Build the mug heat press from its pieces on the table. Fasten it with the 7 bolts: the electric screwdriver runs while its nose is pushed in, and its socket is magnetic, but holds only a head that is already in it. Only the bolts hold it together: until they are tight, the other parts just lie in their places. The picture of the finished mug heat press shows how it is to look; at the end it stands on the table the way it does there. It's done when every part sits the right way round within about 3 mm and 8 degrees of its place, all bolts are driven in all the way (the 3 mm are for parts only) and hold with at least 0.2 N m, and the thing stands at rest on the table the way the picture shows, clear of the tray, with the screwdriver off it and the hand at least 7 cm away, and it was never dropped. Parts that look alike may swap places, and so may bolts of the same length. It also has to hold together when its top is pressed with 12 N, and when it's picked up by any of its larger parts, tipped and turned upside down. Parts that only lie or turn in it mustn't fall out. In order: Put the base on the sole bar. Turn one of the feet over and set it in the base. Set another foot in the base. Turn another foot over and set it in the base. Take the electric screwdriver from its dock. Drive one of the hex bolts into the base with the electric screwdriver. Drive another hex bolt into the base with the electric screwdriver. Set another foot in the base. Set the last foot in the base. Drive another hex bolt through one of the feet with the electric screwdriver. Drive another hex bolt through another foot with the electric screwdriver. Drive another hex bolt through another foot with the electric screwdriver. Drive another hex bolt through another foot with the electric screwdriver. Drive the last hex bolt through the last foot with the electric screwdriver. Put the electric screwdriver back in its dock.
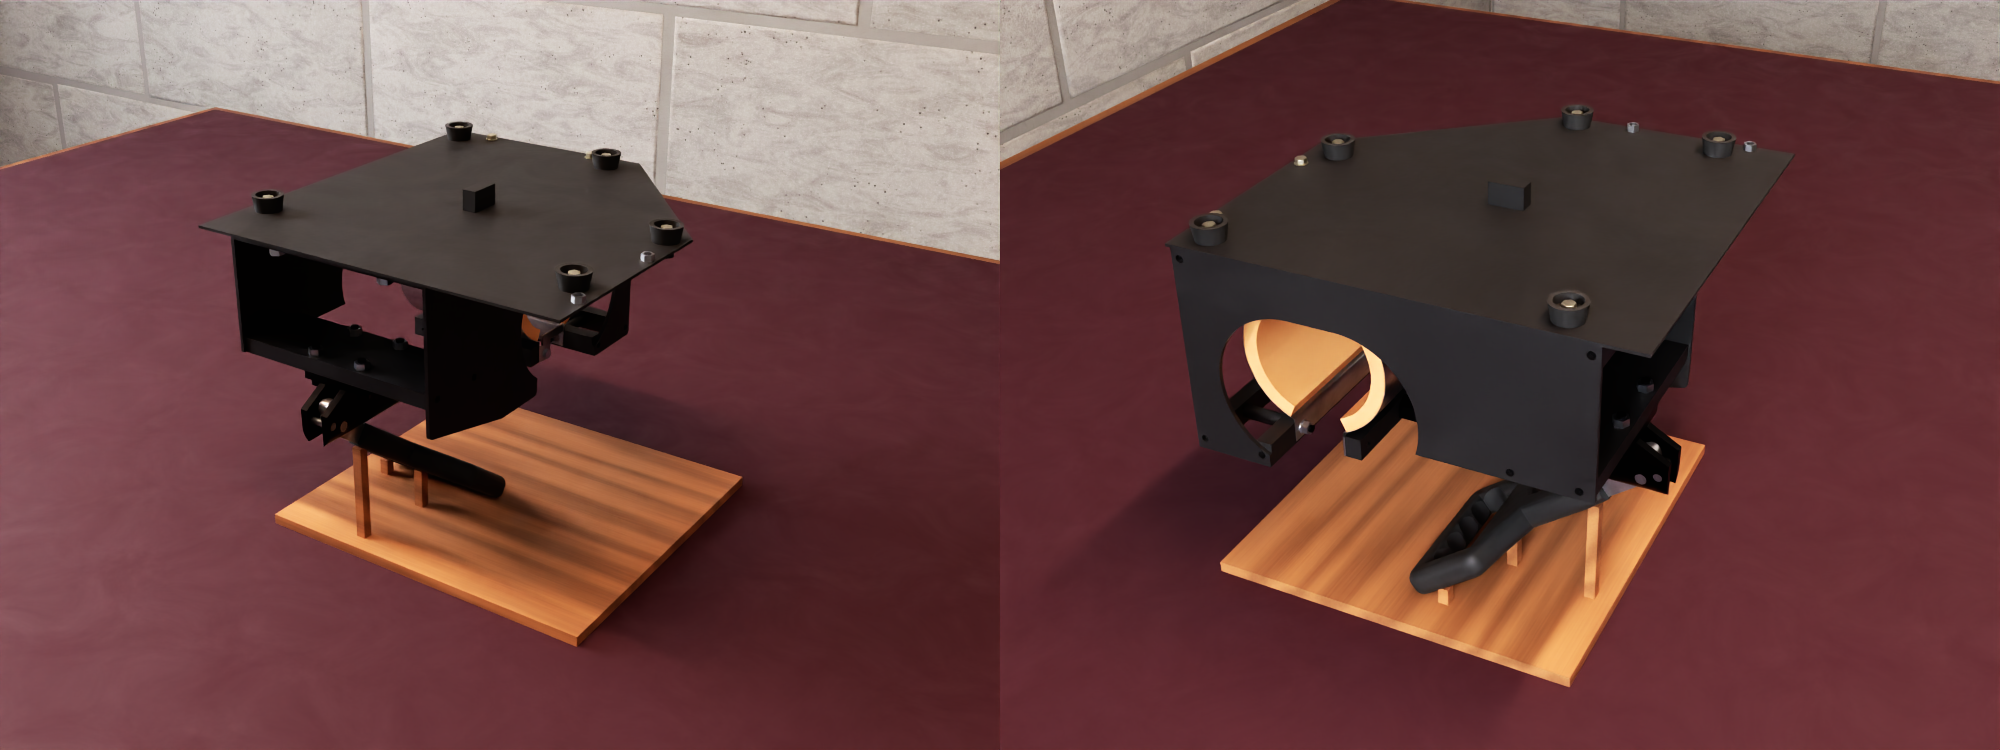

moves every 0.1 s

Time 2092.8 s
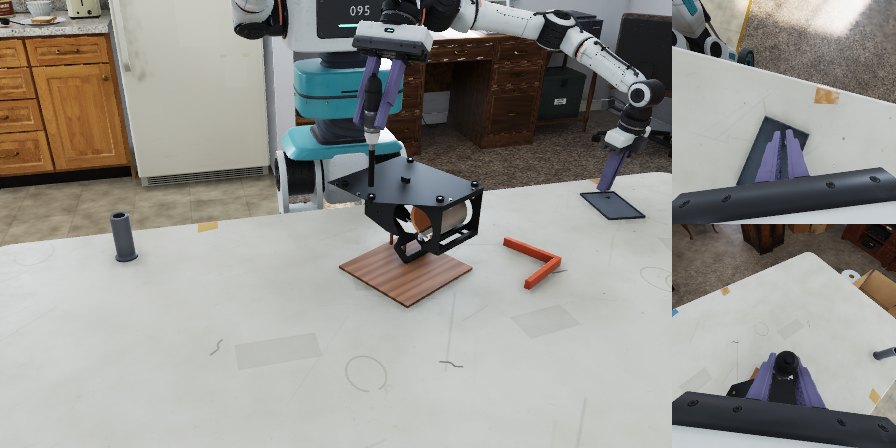C528 R515584492472584454414500552030e467513554 L677662596489598516580499560010e645570645

hold
hold
L500498500500500500497
L500496499
L501493500
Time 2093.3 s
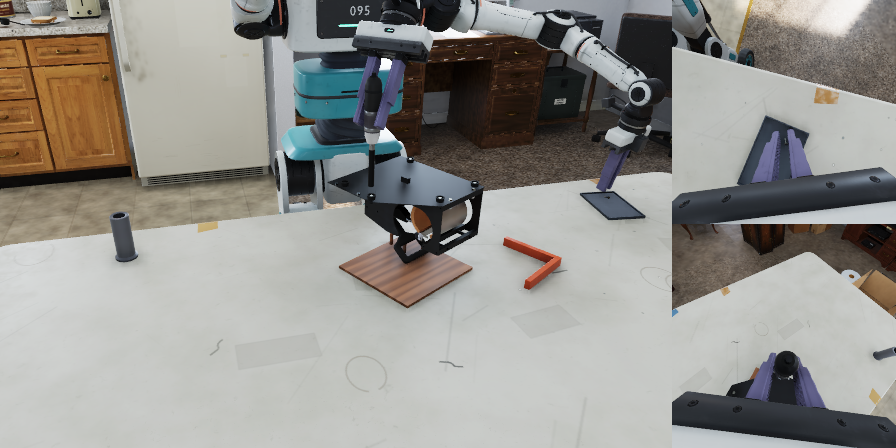C528 R515584492472584454414500552030e467513554 L677661596489598516580499560015e645570645

L500492501500500500507
L500485501
L501475500
L501469500
L500467499
